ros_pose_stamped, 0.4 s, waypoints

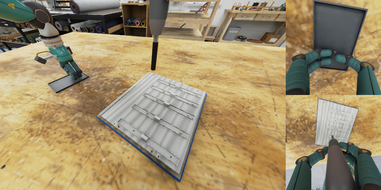R 398 54 291, -1 -5 -100, -9 -99 5, 21, tips 0 -18 143, 12 21 145, -12 18 146. L 481 449 6, 0 0 -100, 29 96 0, 7, tips 0 13 129, 12 -12 131, -12 -11 130. Base. Head 15 45. Camera 187 21 276, 68 18 -71, 26 -97 0
right_pose: {position: {x: 0.3975, y: 0.0545, z: 0.2909}, orientation: {x: 0.999, y: -0.047, z: -0.005, w: 0.025}}
right_gripper: {position: 0.0208}
right_thumb: {thumb_x: 0.0000, thumb_y: -0.0184, thumb_z: 0.1434}
right_index: {index_x: 0.0115, index_y: 0.0210, index_z: 0.1455}
right_middle: {middle_x: -0.0115, middle_y: 0.0179, middle_z: 0.1456}
left_pose: {position: {x: 0.4806, y: 0.4485, z: 0.0059}, orientation: {x: -0.145, y: -0.989, z: 0.000, w: 0.000}}
left_gripper: {position: 0.0070}
left_thumb: {thumb_x: 0.0000, thumb_y: 0.0126, thumb_z: 0.1291}
left_index: {index_x: 0.0115, index_y: -0.0115, index_z: 0.1305}
left_middle: {middle_x: -0.0115, middle_y: -0.0114, middle_z: 0.1305}
base: {forward: 0.0000, left: 0.0000, turn_left: 0.000}
head: {pan: 0.263, tilt: 0.786}

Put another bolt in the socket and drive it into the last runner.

right_pose: {position: {x: 0.3974, y: 0.0543, z: 0.2918}, orientation: {x: 0.999, y: -0.047, z: -0.005, w: 0.026}}
right_gripper: {position: 0.0055}
right_thumb: {thumb_x: 0.0000, thumb_y: 0.0045, thumb_z: 0.1324}
right_index: {index_x: 0.0115, index_y: -0.0028, index_z: 0.1354}
right_middle: {middle_x: -0.0115, middle_y: 0.0038, middle_z: 0.1406}
left_pose: {position: {x: 0.4806, y: 0.4485, z: 0.0009}, orientation: {x: -0.145, y: -0.989, z: 0.000, w: 0.000}}
left_gripper: {position: 0.0072}
left_thumb: {thumb_x: 0.0000, thumb_y: 0.0126, thumb_z: 0.1300}
left_index: {index_x: 0.0115, index_y: -0.0114, index_z: 0.1305}
left_middle: {middle_x: -0.0115, middle_y: -0.0116, middle_z: 0.1303}
base: {forward: 0.0000, left: 0.0001, turn_left: 0.000}
head: {pan: 0.261, tilt: 0.785}
